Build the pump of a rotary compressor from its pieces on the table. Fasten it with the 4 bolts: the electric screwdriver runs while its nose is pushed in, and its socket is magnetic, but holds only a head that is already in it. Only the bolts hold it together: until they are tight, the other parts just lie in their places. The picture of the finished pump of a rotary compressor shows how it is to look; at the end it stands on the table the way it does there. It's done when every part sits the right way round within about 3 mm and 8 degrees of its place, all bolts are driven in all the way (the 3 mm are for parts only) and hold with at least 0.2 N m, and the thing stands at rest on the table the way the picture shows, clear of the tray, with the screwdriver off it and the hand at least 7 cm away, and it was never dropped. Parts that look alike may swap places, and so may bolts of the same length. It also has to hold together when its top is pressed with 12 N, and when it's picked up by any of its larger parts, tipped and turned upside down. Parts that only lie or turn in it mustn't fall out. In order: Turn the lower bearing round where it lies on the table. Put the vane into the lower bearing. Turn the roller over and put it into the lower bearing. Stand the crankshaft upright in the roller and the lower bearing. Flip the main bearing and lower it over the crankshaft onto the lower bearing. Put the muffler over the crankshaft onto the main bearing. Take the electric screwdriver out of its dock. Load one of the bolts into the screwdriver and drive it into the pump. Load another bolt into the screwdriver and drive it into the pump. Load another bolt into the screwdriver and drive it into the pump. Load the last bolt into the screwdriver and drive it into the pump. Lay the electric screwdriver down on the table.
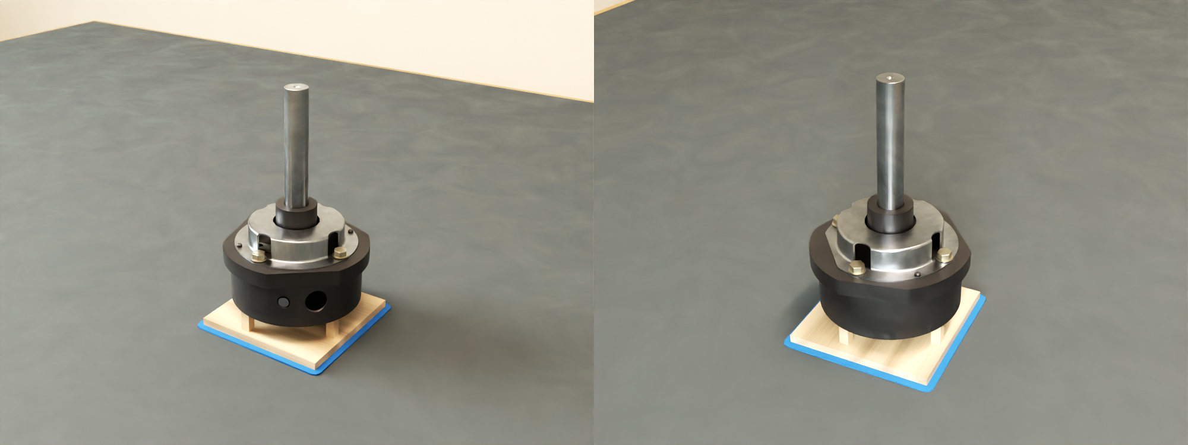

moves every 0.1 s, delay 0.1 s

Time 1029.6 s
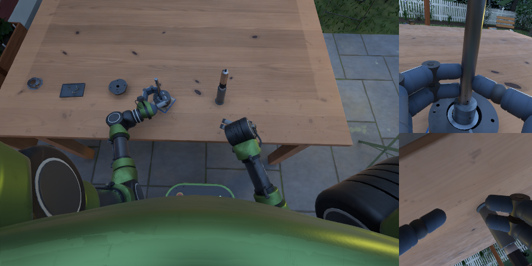C568 R537688333478582554408464517040t500471629i512528630m488528631e568651229 L457684375543504590590497457008t500514628i512489630m488489630e446653256

Li500509495m500509495
hold
hold
Lm500509496
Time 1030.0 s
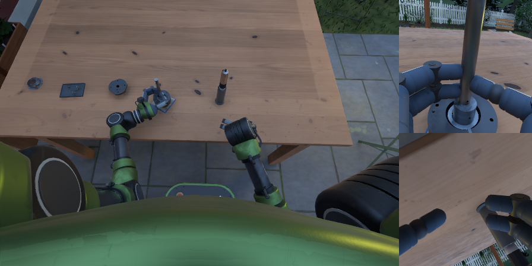C568 R537688333478582554408464517040t500471629i512528630m488528631e568651229 L457684374543502590590497457004t500512627i512491629m488491629e446653256

hold
hold
hold
Lm500509495
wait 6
Lt500491496
hold
hold
Lt500491495
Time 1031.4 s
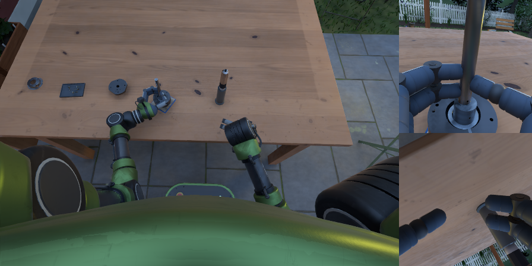C568 R537688333478582554408464517040t500471629i512528630m488528631e568651229 L457684374543503590590497457004t500512628i512491629m488491629e446653256

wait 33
L500500499501500499500
L499500499502500498500
L499500499503500497500
L499500499503500497500
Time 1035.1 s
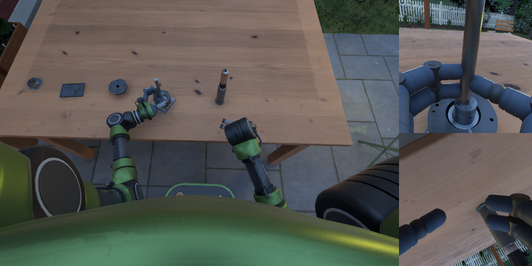C568 R537688333478582554408464517040t500471629i512528630m488528631e568651229 L457684374543500590590497457004t500512628i512490630m488491629e446653257

L499500499503500497500
L499501498
L500502498502500500500
L500503497502500501500i500510494m500508496
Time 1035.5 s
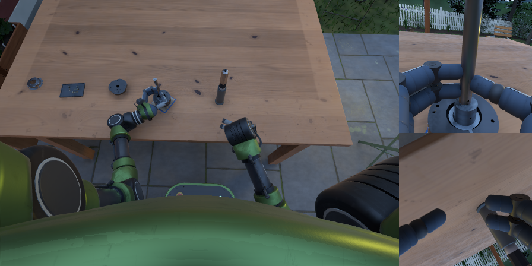C568 R537688333478582554408464517040t500471629i512528630m488528631e568651229 L456684374543497590590495457004t500512628i512490630m488491629e446653258

L501504496502500501500
L500499499500500500500
hold
hold
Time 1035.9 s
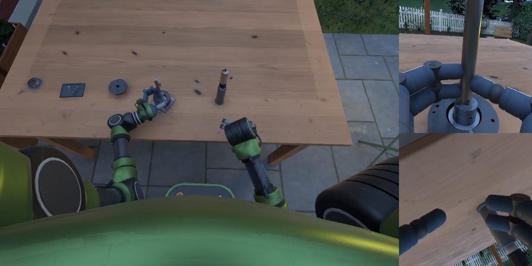C568 R537688333478581554408464517040t500471629i512528630m488528631e568651229 L456684374543496590590497457004t500512628i512490630m488491629e445653258

hold
hold
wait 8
Li500510493
hold
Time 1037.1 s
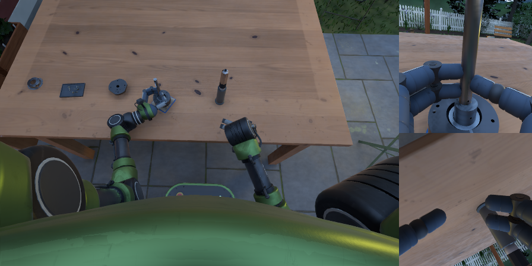C568 R537688333478582554408464517040t500471629i512528630m488528631e568651229 L456684374543497590590496457004t500512628i512490630m488491629e446653257

hold
hold
hold
hold
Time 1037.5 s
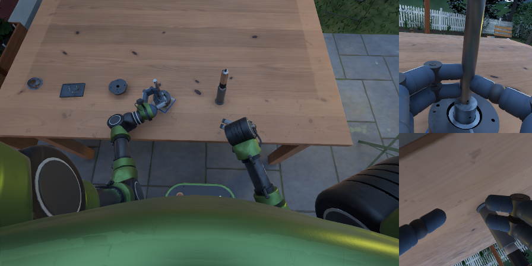C568 R537688333478582553408464517040t500471629i512528630m488528631e568651229 L456684374543496590590496457004t500512628i512491629m488491630e446653257

hold
Lt500491496i500510494m500508496
Lt500492497
Lt500493497
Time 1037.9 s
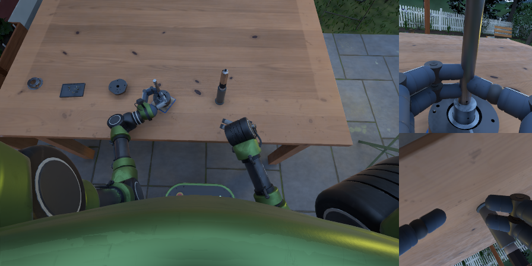C568 R537688333478582554408464517040t500471629i512528630m488528631e568651229 L456684374543496590590496457001t500509626i512491630m488492630e446653257

Li500511493m500509495
hold
Lt500493497
hold
hold
hold
hold
hold
Li500511492
hold
hold
Lt500493497
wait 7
Lt500494498
hold
Lm500509494
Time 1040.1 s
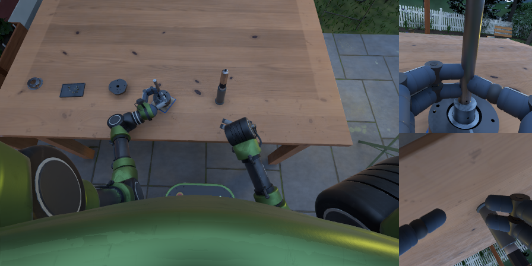C568 R537688333478582554408464517040t500471629i512528630m488528631e568651229 L456684374543496590590496457001t500510627i512492630m488492630e446653257

Lt500493497
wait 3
L500499500501500500500
L499500502500500500500i500511491
hold
L499501501500500500500
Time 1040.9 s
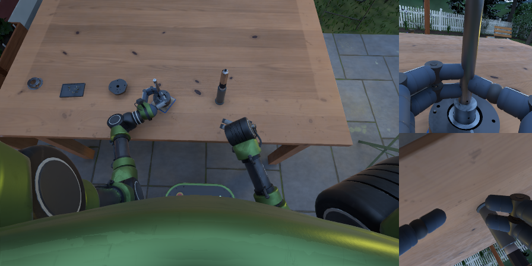C568 R537688333478582554408464517040t500471629i512528630m488528631e568651229 L456684375543496590590496457001t500510627i512491630m488492630e445653258

L500501500502500500500
L500502498504500501500
L501503497505500502500t500494498
L501504496504500503500i500512491
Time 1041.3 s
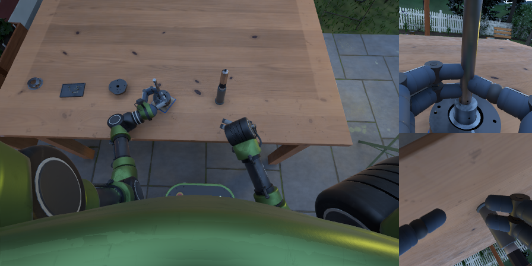C568 R537688333478581554408464517040t500471629i512528630m488528631e568651229 L456684375543495590590498457001t500510627i512491630m488492630e445653259

L500499501499500499500
hold
L499499502
hold
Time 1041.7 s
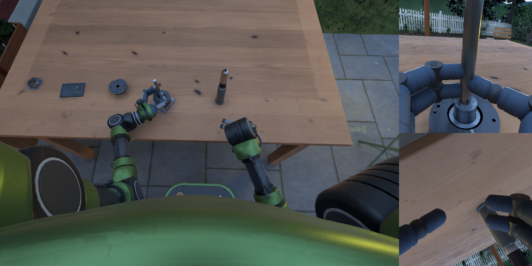C568 R537688333478581554408464517040t500471629i512528630m488528631e568651229 L456684375543495590590497457001t500510627i512492630m488492630e445653258

L500499500500500500500
hold
hold
hold
hold
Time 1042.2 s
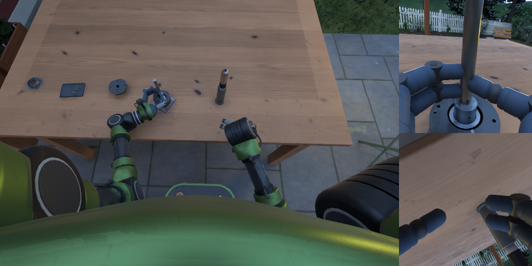C568 R537688333478582554408464517040t500471629i512528630m488528631e568651229 L456684374543495590590497457001t500510628i512492630m488492630e445653258

hold
hold
hold
hold
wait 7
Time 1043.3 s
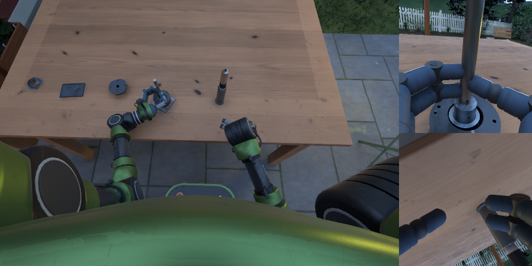C568 R537688333478582554408464517040t500471629i512528630m488528631e568651229 L456684374543495590590497457001t500510628i512492630m488492630e445653258

hold
Li500512490
hold
hold
hold
hold
hold
hold
hold
hold
Lt500494498
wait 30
L500500500500500501500
hold
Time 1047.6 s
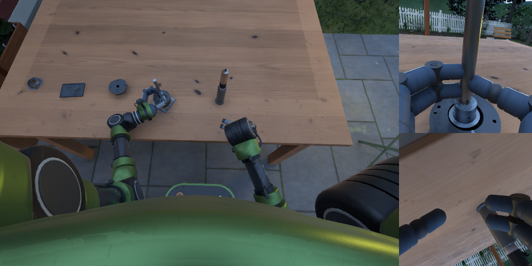C568 R537688333478582554408464517040t500471629i512528630m488528631e568651229 L456684374543495590590497456001t500510628i512492630m488492630e445653258

L500501499501500502500
L500501498502500502500
L500502497503500502500
L500503496503500502500
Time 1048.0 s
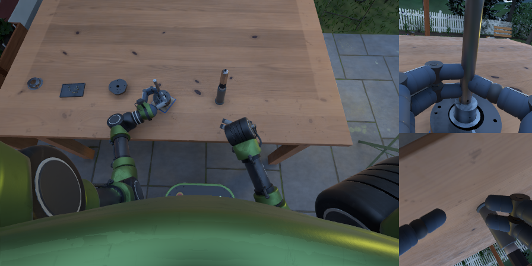C568 R537688333478581554408464517040t500471629i512528630m488528631e568651229 L456684374543495590590499456002t500510628i512492630m488492630e445653258

L500505496502500502500
L500499500500500500500
L500499500500500500500t500494498
hold
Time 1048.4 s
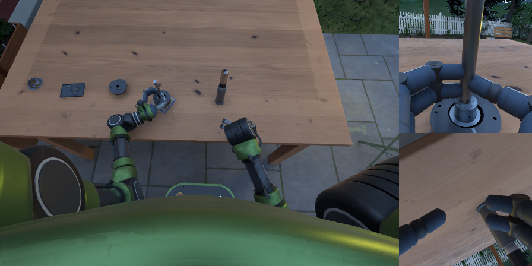C568 R537688333478581554408464517040t500471629i512528630m488528631e568651229 L456684374543494590590501457002t500511628i512492630m488492630e445653258

L500499500
hold
hold
hold
L500498499501500501500
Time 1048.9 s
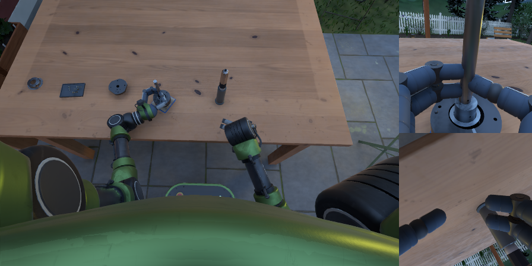C568 R537688333478582554408464517040t500471629i512528630m488528631e568651229 L456684374543494590590501457002t500511628i512492630m488492630e445653258

L500497499
L500495499
L500493499
L500491499500499500500
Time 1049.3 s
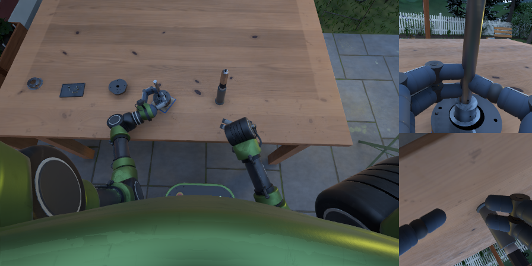C568 R537688333478582554408464517040t500471629i512528630m488528631e568651229 L456683374543494590590502457003t500512629i512491630m488492630e446653257

L500491498500498500500t500488492i500510495m500510495
L501492499500494501500t500487491m500509495
L501493499501489501500
L501495500499487501500t500488492m500510494
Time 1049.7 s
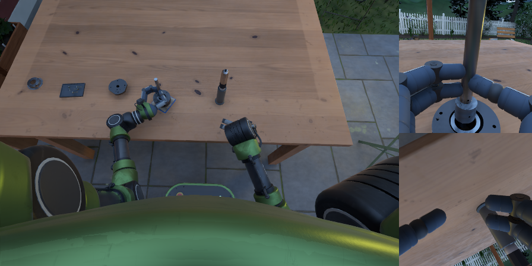C568 R537688333478582553408464517040t500471629i512528630m488528631e568651229 L456681374538494592592502462003t500511628i512491630m488492631e447653253

L501495500495489500500
L500495501493493500500m500510493
L500496501493496499500
L500497501495498499500
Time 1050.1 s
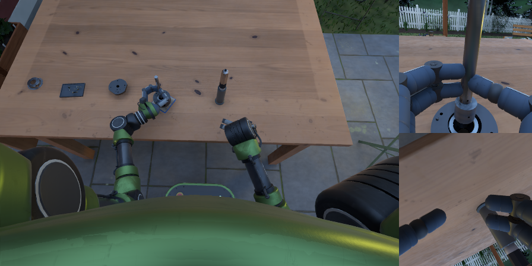C568 R537688333478582554408464517040t500471629i512528630m488528631e568651229 L456680375528500596596500472003t500511628i512491630m488492631e449653248

L500498500
hold
Lt500489493
hold
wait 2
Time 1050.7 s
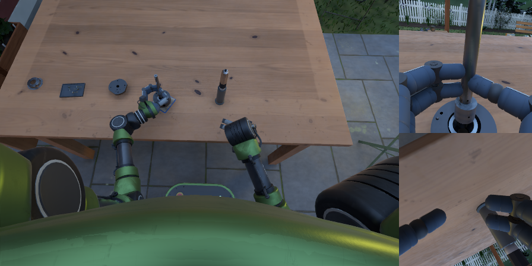C568 R537688333478582553408464517040t500471629i512528630m488528631e568651229 L456680375528502596596499472003t500511628i512491630m488492631e449653248

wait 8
Lt500489494i500511494
hold
hold
hold
Lm500511492
hold
hold
hold
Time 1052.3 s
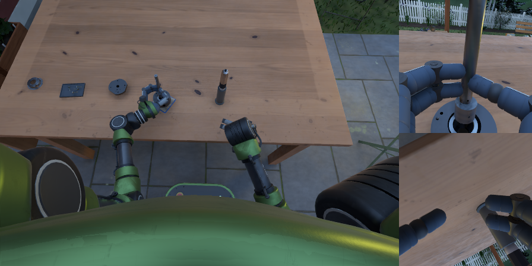C568 R537688333478582553408464517040t500471629i512528630m488528631e568651229 L456680375528502596596499472003t500511628i512491630m488492631e449653248

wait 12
Li500511493
hold
hold
Lt500490494
hold
hold
hold
hold
hold
hold
hold
Lm500511491
hold
hold
hold
hold
hold
hold
hold
Lt500490495
hold
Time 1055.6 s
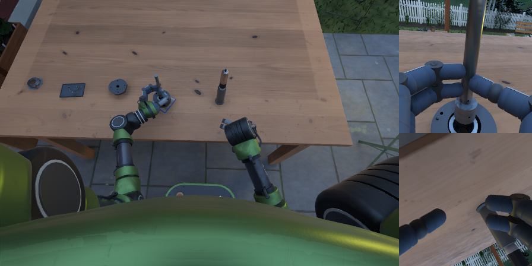C568 R537688333478582553408464517040t500471629i512528630m488528631e568651229 L456680375528502596596499472003t500511628i512492630m488492631e449653248

hold
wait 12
L500499499
L500501498500500499500
L499502497
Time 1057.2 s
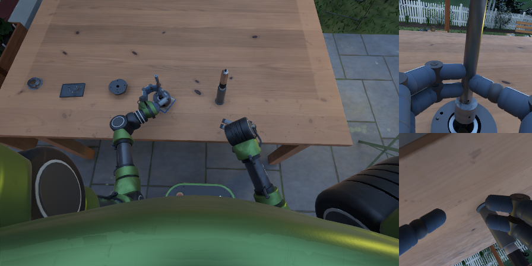C568 R537688333478582553408464517040t500471629i512528630m488528631e568651229 L456680375528502596596499472003t500511629i512492630m488492631e449653248

L499504497500500498500
L499504497500500498500
L499504497500500498500
L499503497500500498500
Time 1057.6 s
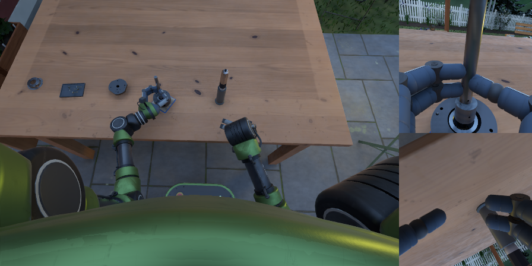C568 R537688333478582553408464517040t500471629i512528630m488528631e568651229 L456682374528502596596497472003t500511629i512492630m488492631e449653248

hold
hold
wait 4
L500500499
hold
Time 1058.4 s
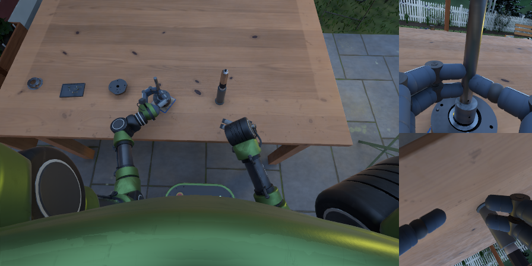C568 R537688333478582553408464517040t500471629i512528630m488528631e568651229 L456682374528501596596495472003t500511629i512492630m488492631e449653248

L501501499
hold
L501501500
L500500500m500512491
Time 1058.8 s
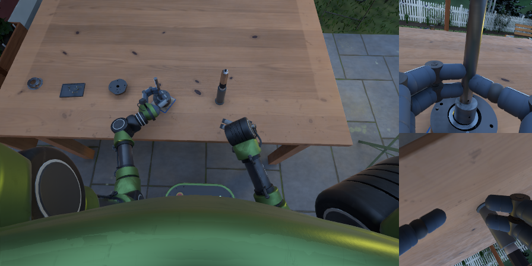C568 R537688333478582553408464517040t500471629i512528630m488528631e568651229 L456683374528501596596495472003t500511629i512492630m488492631e449654248

L500500501
hold
L500500500
L500500500
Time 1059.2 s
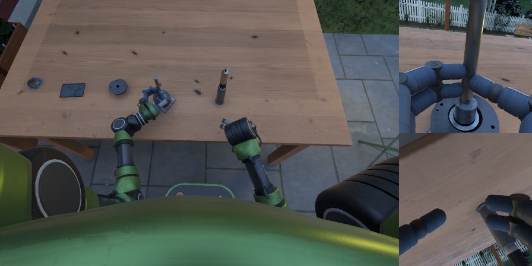C568 R537688333478582553408464517040t500471629i512528630m488528631e568651229 L456683375528501596596495472003t500511629i512492630m488492631e449654249

L500499500
L500499501
L500499500501500500500
L500499499503500500500
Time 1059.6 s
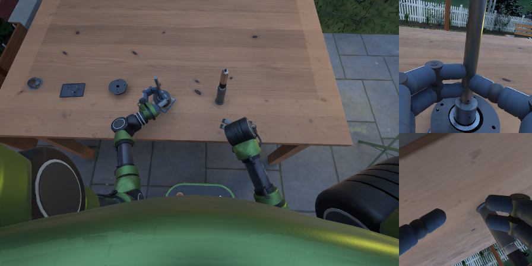C568 R537688333478582554408464517040t500471629i512528630m488528631e568651229 L456683375528501596596495472003t500511629i512492630m488492631e449654250

L501499497504500500500t500490496
L501499496505500500500
L501499495506500500500
L501499495506500500500
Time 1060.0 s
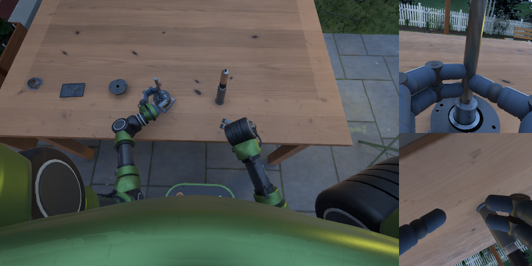C568 R537688333478582553408464517040t500471629i512528630m488528631e568651229 L456683374528496596596497472002t500511629i512492630m488492631e449654250

L501499495505500500500
L500499495504500500500m500512490
L500499496503500500500t500491495
hold
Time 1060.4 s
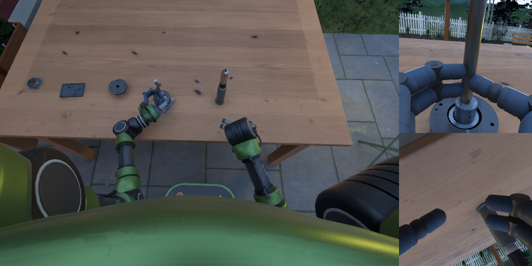C568 R537688333478582554408464517040t500471629i512528630m488528631e568651229 L456683373528491596596498472002t500511629i512492630m488492631e449654249

L501500498502500500500t500487491i500510495m500510494
hold
hold
L500499499i500510494
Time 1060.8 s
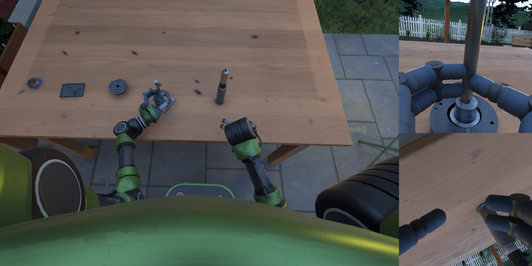C568 R537688333478582554408464517040t500471629i512528630m488528631e568651229 L456683373528490596596499472002t500511629i512492630m488492631e449654250

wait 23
Li500511493
hold
hold
hold
hold
hold
Lt500488492
hold
hold
hold
hold
hold
hold
hold
hold
hold
hold
hold
hold
hold
hold
hold
hold
L501499499499500501500
L501499500497500502500
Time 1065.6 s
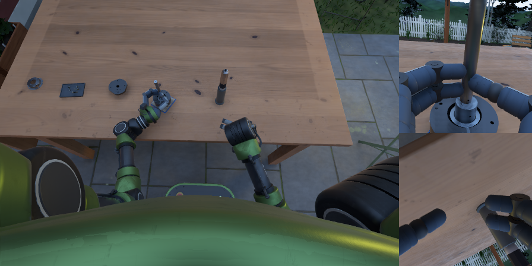C568 R537688333478582554408464517040t500471629i512528630m488528631e568651229 L456683373528490596596499472002t500511629i512492630m488492631e449654250

L501499500496500502500
L501500499
hold
L500501498
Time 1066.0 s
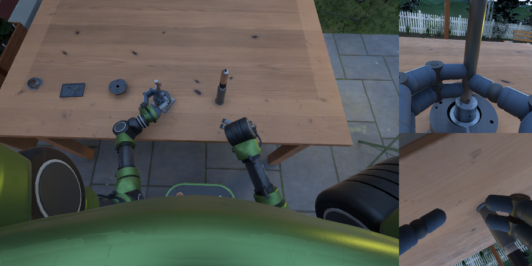C568 R537688333478582553408464517040t500471629i512528630m488528631e568651229 L456684373528494596596500472002t500511629i512492630m488492631e449654249

L499501498
L499502498
L499502498
L500503498
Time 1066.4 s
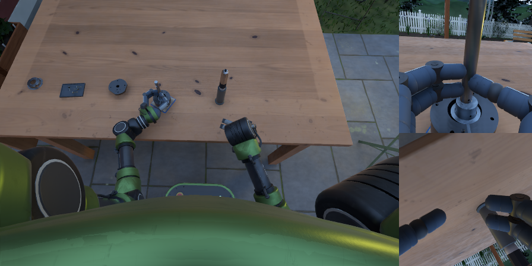C568 R537688333478582553408464517040t500471629i512528630m488528631e568651229 L456685372528494596596500472002t500511629i512492630m488492631e449654249

L500503498
L500504498
L500504498
L500504498
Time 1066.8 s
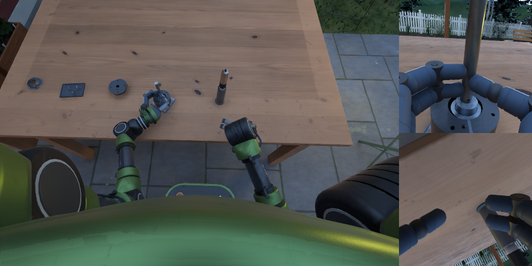C568 R537688333478582554408464517040t500471629i512528630m488528631e568651229 L456686372528494596596500472002t500511629i512492630m488492631e449654249

L500504498
L500503498
L500503498
hold
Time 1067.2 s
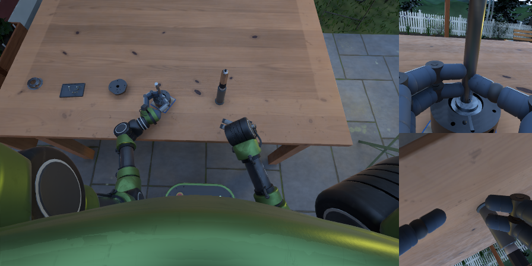C568 R537688333478582554408464517040t500471629i512528630m488528631e568651229 L456687372528494596596500472002t500511629i512492630m488492631e448654250

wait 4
Lm500510493
Lt500488493
hold
hold
hold
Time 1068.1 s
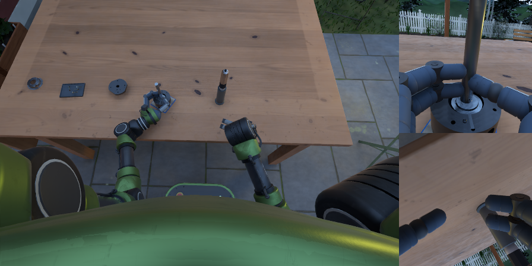C568 R537688333478582554408464517040t500471629i512528630m488528631e568651229 L456688372528494596596500472002t500511629i512492630m488492631e448654250

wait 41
Lm500511492
hold
hold
hold
hold
hold
hold
hold
hold
hold
hold
L500499498500502500500
L500499498500504500500
L500499499500507500500
L500499499500509500500
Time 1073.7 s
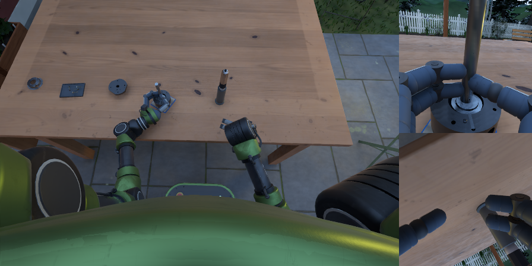C568 R537688333478582553408464517040t500471629i512528630m488528631e568651229 L456688372530494595595500470002t500511629i512492630m488492631e448654251

L499499499500511500500
L499499499500513500500
L499499499500513500500
L499499499500513500500
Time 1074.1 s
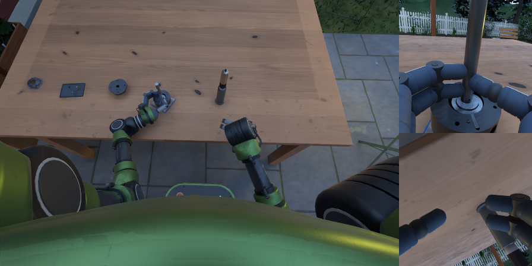C568 R537688333478582554408464517040t500471629i512528630m488528631e568651229 L456688372542494590590500457002t500511630i512493630m488492630e445653258

L499499499500511500500
L499498499500509500500
L499498499500506500500
hold
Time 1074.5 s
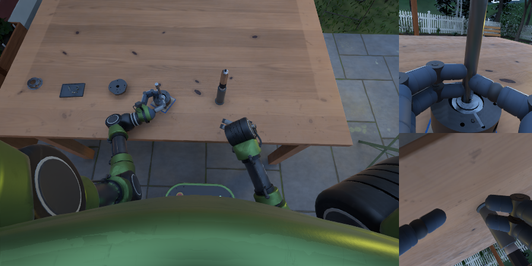C568 R537688333478582553408464517040t500471629i512528630m488528631e568651229 L456688372553494584585500447002t500512630i512493630m488493630e442652264

hold
hold
Lm500510493
L500498498500500500500i500510494
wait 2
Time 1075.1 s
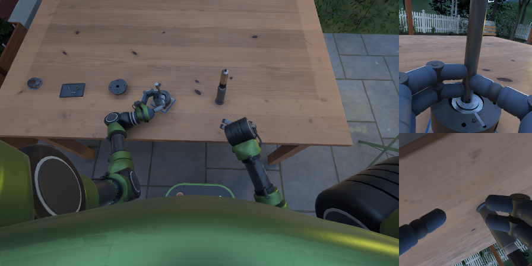C568 R537688333478582553408464517040t500471629i512528630m488528631e568651229 L456688372555494583584500445002t500512630i512493630m488492630e442652264

hold
hold
hold
hold
hold
hold
hold
hold
Lt500488492
hold
hold
hold
hold
Li500509495
hold
hold
hold
hold
Lt500487491
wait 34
L499499499t500490493i500507497m500508495
Lt500496498i500502499m500503499
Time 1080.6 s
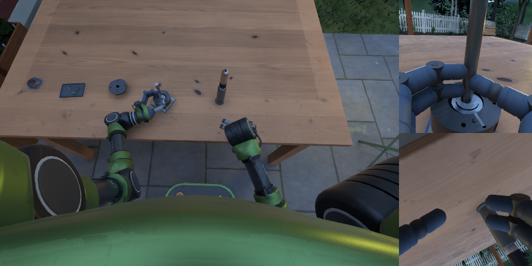C568 R537688333478582553408464517040t500471629i512528630m488528631e568651229 L456688372555494583584500445002t500512630i512493630m488492630e442652264

Lt500501500i500499500m500499500
Lt500503500i500498500m500498500
L500499499t500504500i500497500m500496500
Li500497500m500497500
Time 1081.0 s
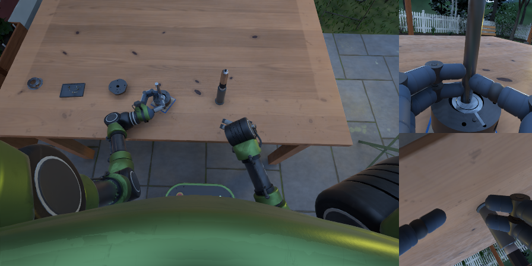C568 R537688333478582554408464517040t500471629i512528630m488528631e568651229 L456688372555494583584500445005t500513630i512491630m488491631e442652265

Li500497500m500497500
Lt500499500m500498500
Lt500502500i500495500m500495500
Lt500503500i500495501m500495500
hold
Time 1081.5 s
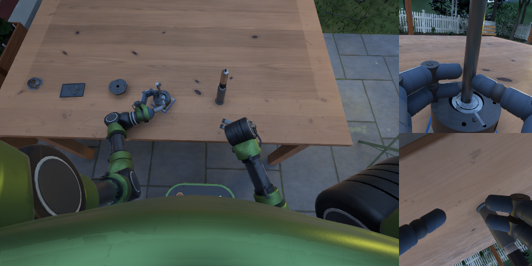C568 R537688333478582554408464517040t500471629i512528630m488528631e568651229 L456688372555494583584500445011t500515630i512488630m488487631e442652265

Li500497500
Lt500503500i500496500m500496500
Lt500504500i500495500m500496500
Lm500496500
